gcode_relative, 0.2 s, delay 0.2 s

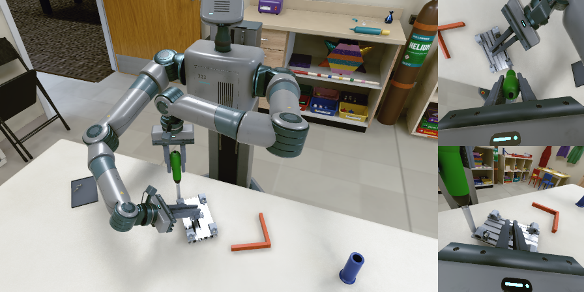R 528 73 61, -70 55 -46, 61 79 0, 10. L 481 -12 191, 1 -1 -100, 43 -90 2, 36. Base. Camera 1135 379 889, -73 -27 -63, -35 94 1

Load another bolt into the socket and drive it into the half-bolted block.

T1 G91 G1 X0.0 Y0.0 Z0.0 A0.0 B0.0 C0.0 S9.8
T2 G91 G1 X0.0 Y0.0 Z0.0 A0.0 B0.0 C0.0 S26.5
